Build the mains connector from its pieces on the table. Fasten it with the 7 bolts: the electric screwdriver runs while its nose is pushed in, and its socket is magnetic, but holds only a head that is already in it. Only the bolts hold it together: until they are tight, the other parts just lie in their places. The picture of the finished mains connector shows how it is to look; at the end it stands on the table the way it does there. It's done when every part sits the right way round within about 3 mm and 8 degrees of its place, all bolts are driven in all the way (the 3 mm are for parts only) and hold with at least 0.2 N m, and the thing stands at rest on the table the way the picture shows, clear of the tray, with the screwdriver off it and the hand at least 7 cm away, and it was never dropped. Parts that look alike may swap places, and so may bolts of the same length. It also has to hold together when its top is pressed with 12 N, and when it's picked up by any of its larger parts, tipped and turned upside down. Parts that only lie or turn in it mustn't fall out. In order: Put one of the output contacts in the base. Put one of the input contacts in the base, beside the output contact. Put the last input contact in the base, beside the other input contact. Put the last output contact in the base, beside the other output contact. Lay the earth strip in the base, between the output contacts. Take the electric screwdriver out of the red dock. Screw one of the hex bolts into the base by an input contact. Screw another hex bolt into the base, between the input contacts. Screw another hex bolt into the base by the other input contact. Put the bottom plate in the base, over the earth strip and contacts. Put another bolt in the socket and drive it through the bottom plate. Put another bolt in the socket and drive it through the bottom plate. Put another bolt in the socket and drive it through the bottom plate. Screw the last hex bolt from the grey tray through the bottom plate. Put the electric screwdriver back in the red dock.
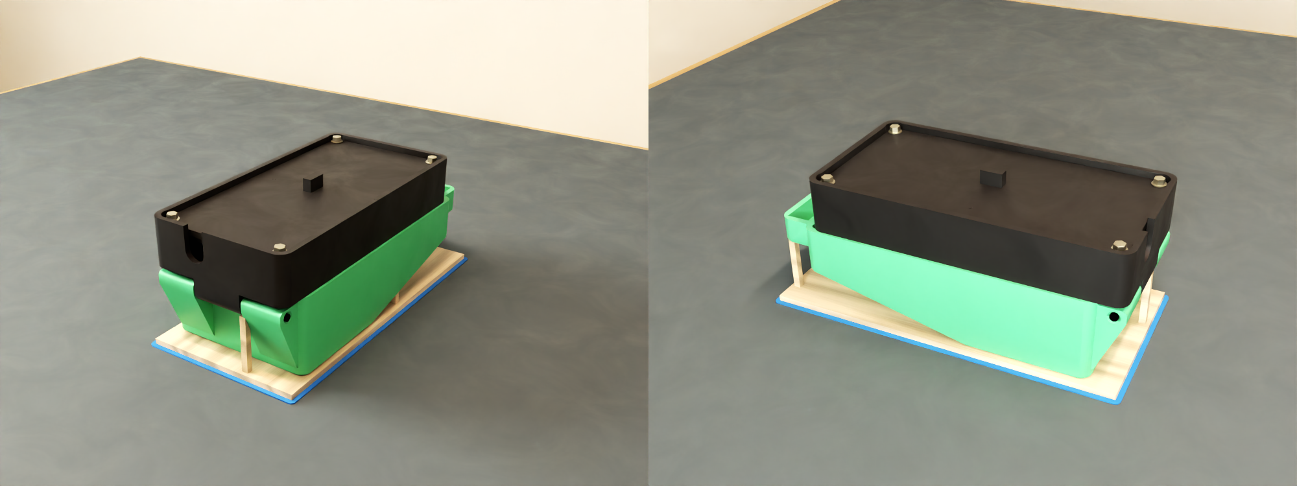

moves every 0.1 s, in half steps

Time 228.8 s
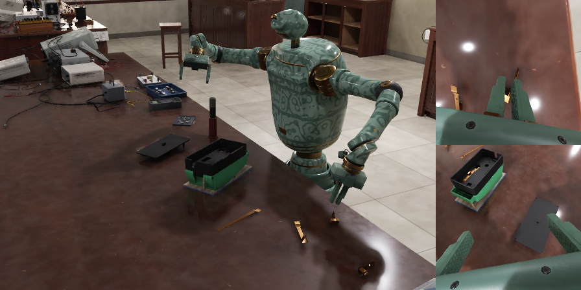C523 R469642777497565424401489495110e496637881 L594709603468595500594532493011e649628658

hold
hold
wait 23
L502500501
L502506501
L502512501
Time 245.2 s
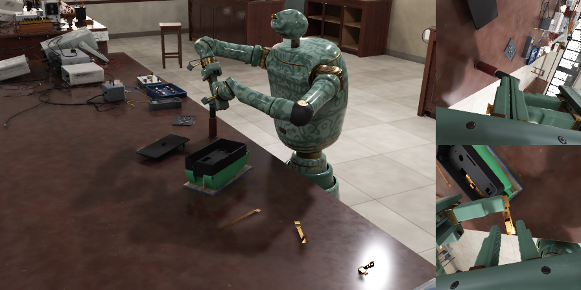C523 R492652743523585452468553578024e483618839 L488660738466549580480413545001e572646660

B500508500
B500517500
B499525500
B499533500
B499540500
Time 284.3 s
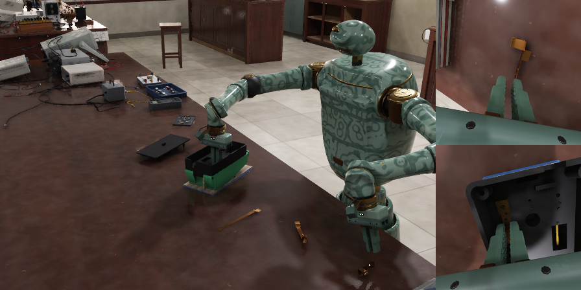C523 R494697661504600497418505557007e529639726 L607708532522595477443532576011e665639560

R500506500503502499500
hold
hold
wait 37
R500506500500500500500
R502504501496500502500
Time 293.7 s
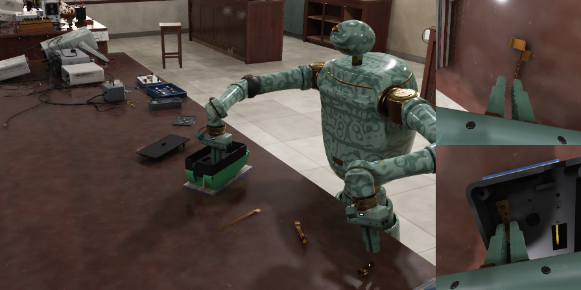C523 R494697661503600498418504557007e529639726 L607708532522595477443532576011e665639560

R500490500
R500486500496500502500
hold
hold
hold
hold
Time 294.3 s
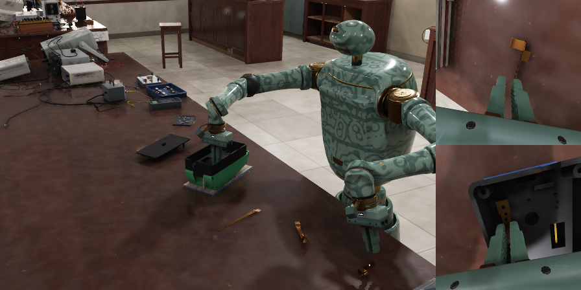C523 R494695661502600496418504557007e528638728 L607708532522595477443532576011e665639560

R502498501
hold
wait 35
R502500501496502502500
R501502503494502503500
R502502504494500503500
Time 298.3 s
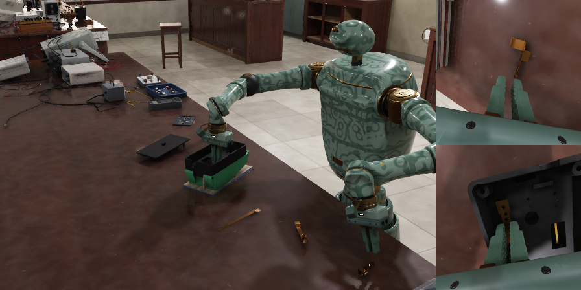C523 R494695661501600493419505558007e528638730 L607708532522595477443532576011e665639560

R502504501
R500508500499500502500
R500508500
R501504503
R501502503e499494502
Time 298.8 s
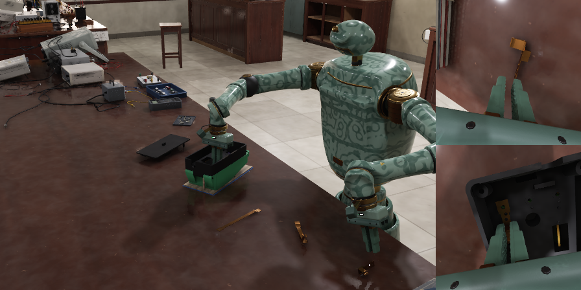C523 R494697661500600491419505558007e528639731 L607708532522595477443532576011e665639560

R502502501 Le500492500
R500502500500500500500
R498502499
hold
R499502497
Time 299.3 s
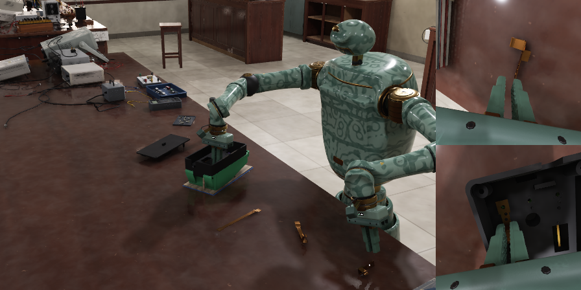C523 R494697661500600492418505558007e528638731 L607708532522595477443532576011e665639560

R499502497500500500500
R499502497501500498500
R498502499504502498500
R501502498506504497500
R500502500506500497500
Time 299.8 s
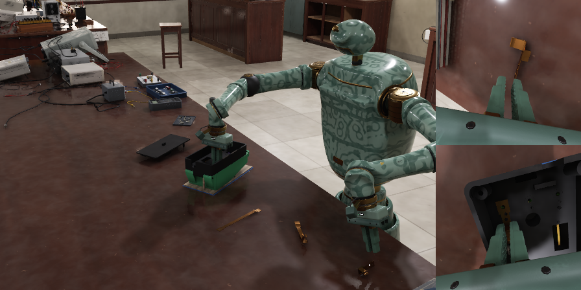C523 R494697661502600496419504559007e529638728 L607708532522595477443532576011e665639560

R500502500504494498500
R500502500504494498500
R500502500504500498500
hold
R500502500500502500500
hold
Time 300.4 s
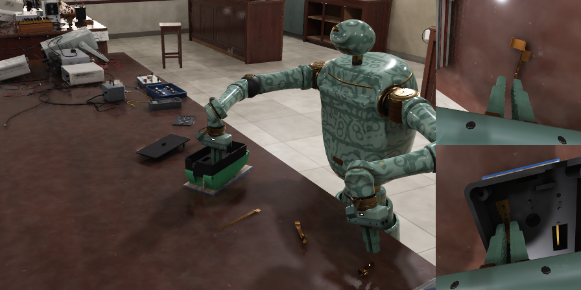C523 R494697661504600498418504558007e529638725 L607708532522595477443532576011e665639560

hold
hold
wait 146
R500502500500500500514 L500500500
R500502500500500500506 L500508500
L500516500499500502500
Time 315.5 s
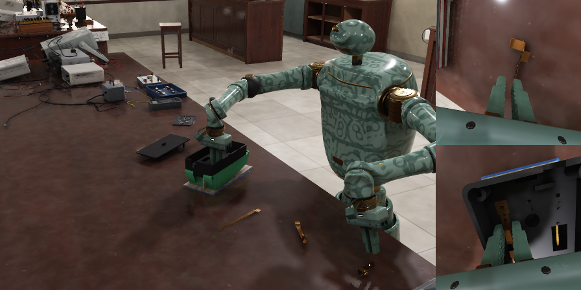C523 R493698661505600498419505558013e529638725 L607710532522595476443532575011e665639560

L500528500499502502500
R503496499 L502534501
R502494501 L500536500
R499486502 L500530500
R499468502 L500522500
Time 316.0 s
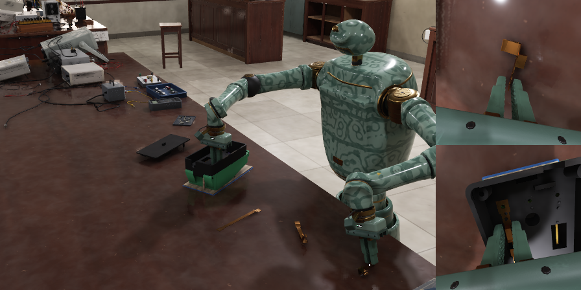C523 R494697661504600498419504558013e529637725 L607718532522595476443532576011e663641560

R502450501 L502512501
R502440501 L502504501
R502444501
R500458500 L500500500
R500476500
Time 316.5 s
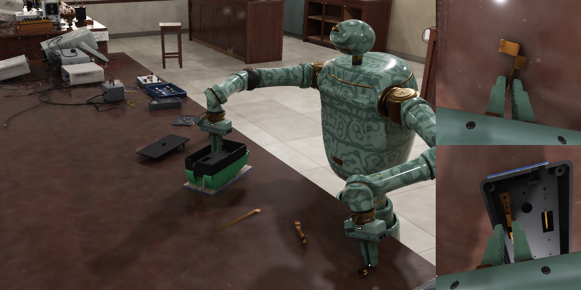C523 R494683661504600498418504558013e529630726 L607720532521595476443532576011e663642560

hold
R502496501
L502498501500502500489
hold
hold
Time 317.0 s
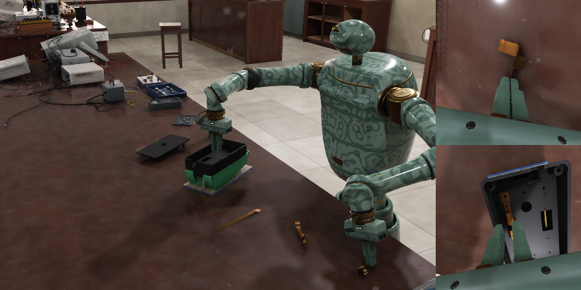C523 R494682661504600498419504558013e529630726 L607720532521595476444532576000e663642560

hold
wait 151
R504498498498502499500 L500492500
R511496493495504497500 L502482501
R525492484490508494500 L500466504
R536488477484512491500 L497450510502500501500
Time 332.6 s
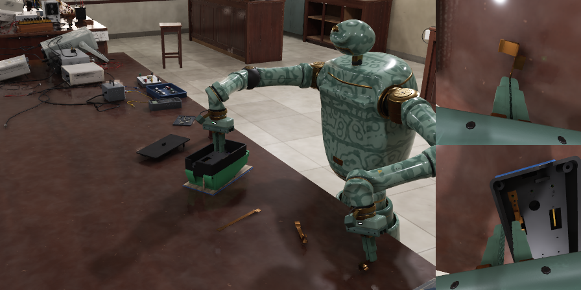C523 R497681658507599493421510561013e529630727 L607714532521595476444532576001e664641560

R542484471483516490500 L485446526507500504500
R547484467479516488500 L469452549517502507500
R548484465477516487500 L458462570525504509500
R547484467480516486511 L449470586527504513500
R548482465479518484500 L444472595529504514500
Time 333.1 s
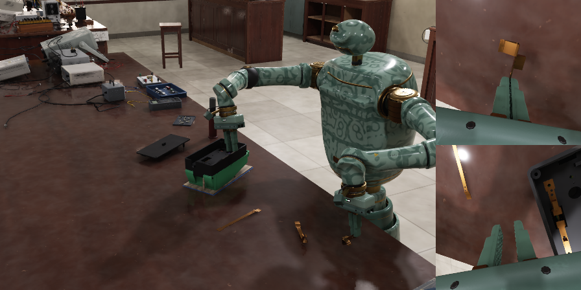C523 R509677650516595473434530569024e528630732 L597704549512599493444512582001e663638559

R548482465479516484500 L444472597531504515500
R548482465481516485500 L444472597531504515500
R548480465479516484500 L443472596531506515500e471494498
R549482466480516482500e497508514 L443470596531506515500
R547482467480514482500 L443470596531504515500
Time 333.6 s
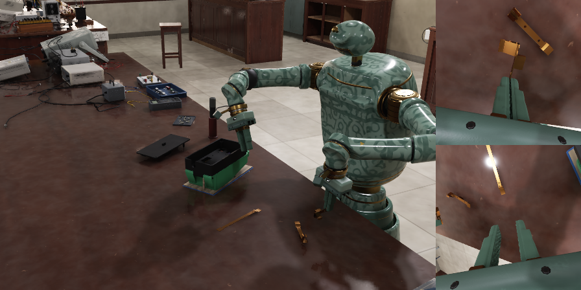C523 R521673642523586455450550570024e527633735 L583697573500598517448485584001e656637559

R548480465480514482500 L443468596531504518500
R549482466480514482500 L441468595531504518500
R547482467483514481500 L441468595531504518500
R545482466483512481500 L440468597530504520500
R538488469486510485500 L441468595529504519500
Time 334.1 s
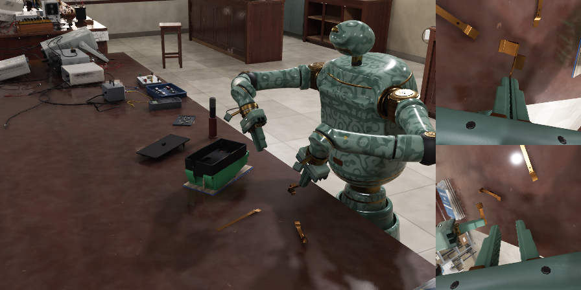C523 R534669632531572438470570565024e527637736 L565687601484588546457452577001e646639560

R531500474490506490500 L443468596529504519500
R522508478492504493500 L444470595529504519500
R514514480 L446468591529502519500
R508514486 L457474572523502516500
R505510491 L471482550516502512500
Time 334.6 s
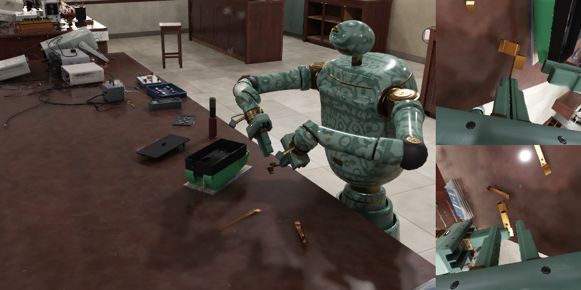C523 R538672627532568434475573563024e528640733 L551680623475572565468431564001e635645562

R502506497 L483488530509500508500
L493494512
hold
hold
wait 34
R504502498
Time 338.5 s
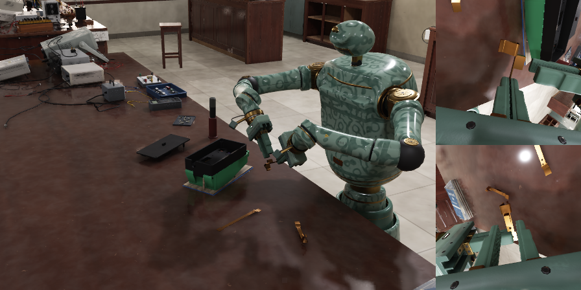C523 R538672626532568434475573563024e528641733 L550679626473570567469428562001e634646563

R503506495
R505510491
R506512490
R507514488
R504512489
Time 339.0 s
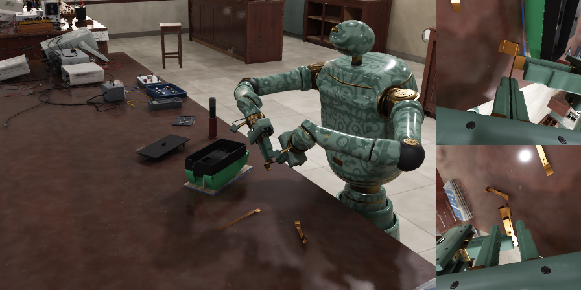C523 R539675624532568434475573563024e528643730 L550679626473570567469428562001e634646563

R503508490498500499500
R503504495
hold
hold
R502500501500500500476
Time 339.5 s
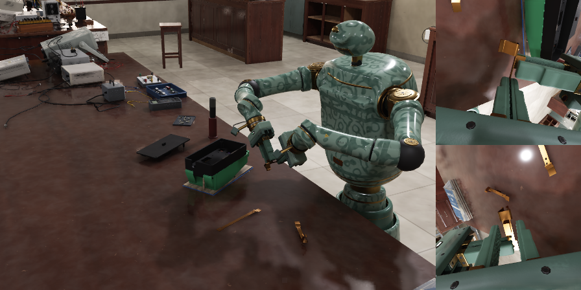C523 R540677622532567433475574563024e529644729 L550679626473570567469428562001e634646563

hold
hold
hold
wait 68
L500498500500500500514
hold
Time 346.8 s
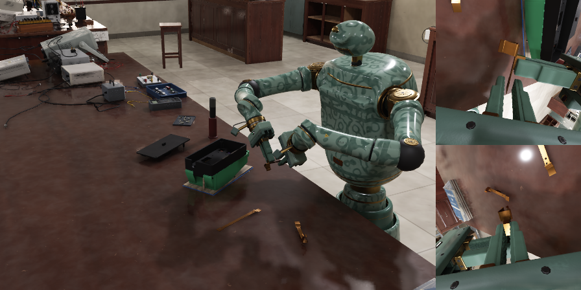C523 R540677622532567433475574563007e529644729 L549679626473570567469428562015e633646563

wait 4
L502498501
L504496498
R501496503 L506488490
R498490508 L510476478
R492484514501498503500 L514472467499496497500
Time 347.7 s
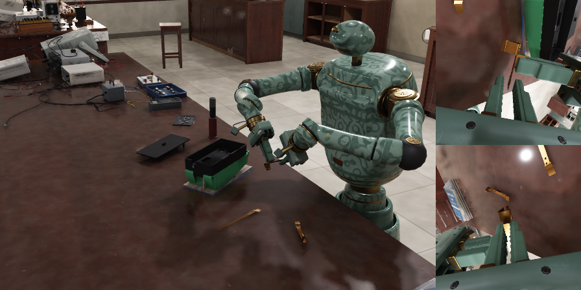C523 R540676623532567433475574563007e529644730 L551676623473570567469428562015e635644562

R484480523499490511500 L518482457495490488500
R479482529498480520500 L518500448491480476500
R471492530497468530500 L517522443487470467500
R468500528495460536500 L516540440483462461500e501472498
R467504530495456541500 L514548439480456459500
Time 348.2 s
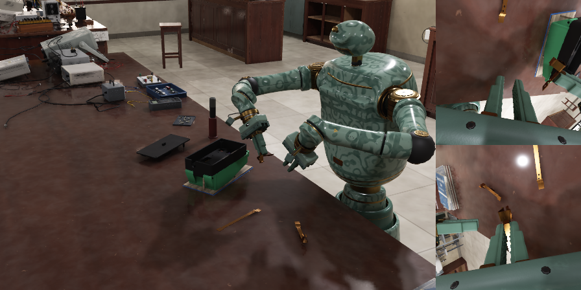C523 R533673629532572439447567551007e528642733 L555679609477581554440445558015e639638561

R465504529496454544500 L513548441479454460512
R465506529497452542500 L514548443477452464500
R466504527498450540500 L513548441475452467500
R465504529496448539500 L514548439474450469500
R465504529497448537500 L514548439472448472500
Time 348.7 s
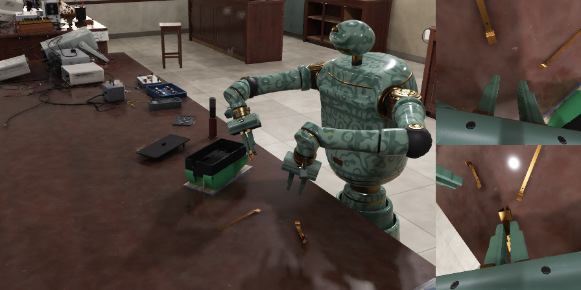C523 R524673636528581449410540514007e528642734 L559693592489596527407481530027e636634561

R465504529499448538500 L515546442472448477500
R466504527500448537500 L514544448473454482500
R465502529499446534500 L512546459477464487500
R465504529500444532500 L507544472484476491500
R465504529500444532500 L503534486493488496500
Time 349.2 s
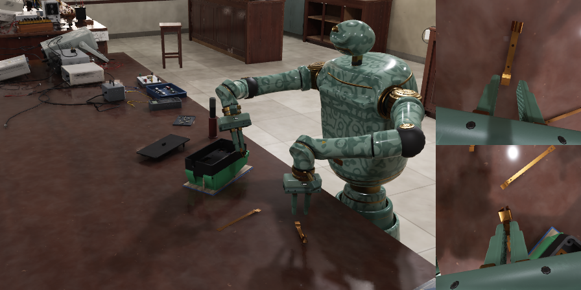C523 R516674643523589461407509465007e528642734 L562706579499600504400499495027e632635563

R466504527501444531500 L501520498498496499500
R466504527501444531500 L502508501
R466504527502442529500
R465504529505442528500
R464502528504442525500
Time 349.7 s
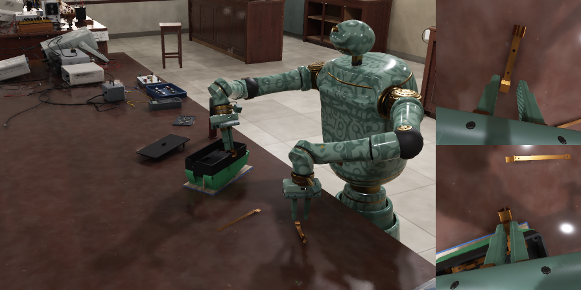C523 R507676650516595473439488422007e528643733 L562709578499600503400500493027e631636563

R464502528504440525500
R465504529505440524500
R467504530506440522500
R467504530505440519500
R465504529506440517500
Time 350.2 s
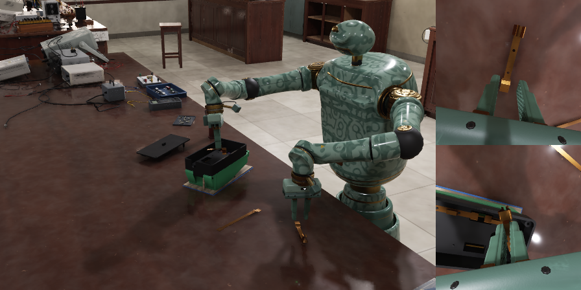C523 R499677658509598483488484402007e528643730 L562709578499600503400500493027e631636563

R465502529508438518500
R465502529509438517500
R465502529508438514500
R466502527509438512500
R466504527509438512500
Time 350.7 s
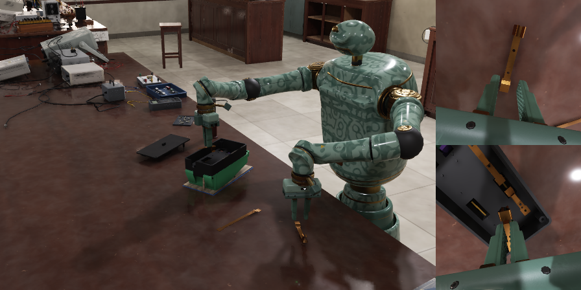C523 R489678667502600494552494415007e529642726 L562709578499600503400500493027e631636563

R469508526510442510500
R472514525508450509500
R481526517506464506500
R490538510505480503500
R496542502
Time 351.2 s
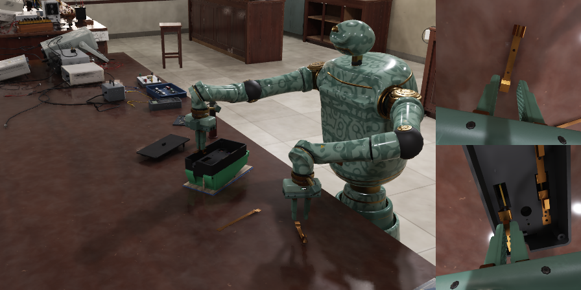C523 R482683673497600500580503440007e530643723 L562709578499600503400500493027e631636563

R500538500499498502500
R502524501
R501510503
R502504501
hold
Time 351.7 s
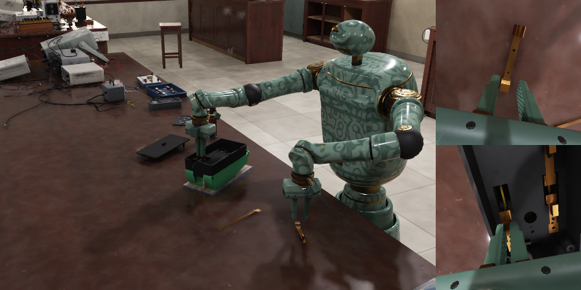C523 R482691673496600500581504442007e531647724 L562709578499600503400500493027e631636563

hold
hold
hold
hold
R500498500
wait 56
R502500501
R502506501497500501500
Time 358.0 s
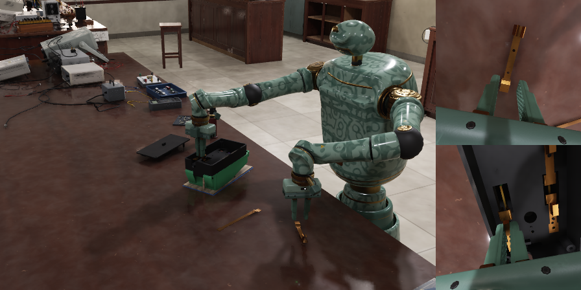C523 R482691673496600500581504442007e531647724 L562709578499600503400500493027e631636563

R503512502496500502500e496510523
R502516504493500505500
R502516504493500505500
R503512502494500503500
R503510502
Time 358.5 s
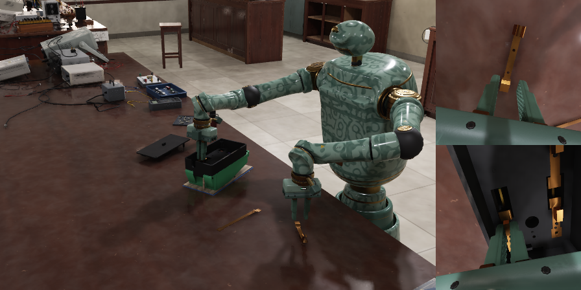C523 R482695674492600495581503442007e530651731 L562708578499600503400500493027e631636563

R502510501
R502508501
R502506501
R500504500
R501504498
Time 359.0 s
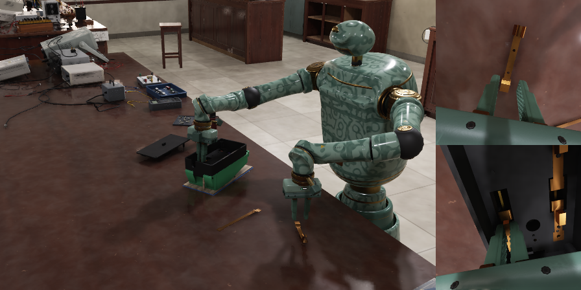C523 R483697674492600495581503442007e530652731 L562708578499600503400500493027e631636563

hold
R500502500
R500502500498500499500
R499502497
R499502497500500500500
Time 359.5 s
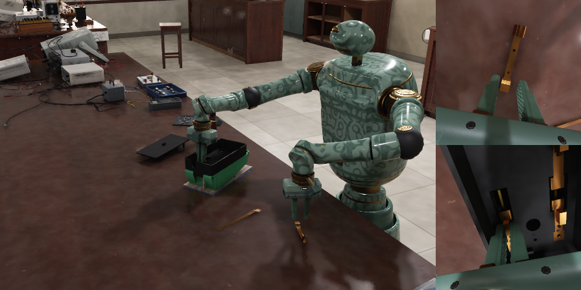C523 R482697674493600494581503442007e530652730 L562708578499600503400500493027e631636563

R499502497503500499500
R500502500504502498500
R501502498505504496500
R503502499506502497500
R502502501504496498500
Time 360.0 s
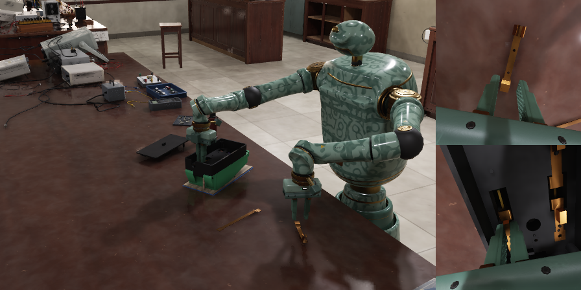C523 R482697673495600499580504440007e531650726 L562708578499600503400500493027e631636563

R502502501504494498500
R502502501504498498500
R502502501504502498500
hold
hold
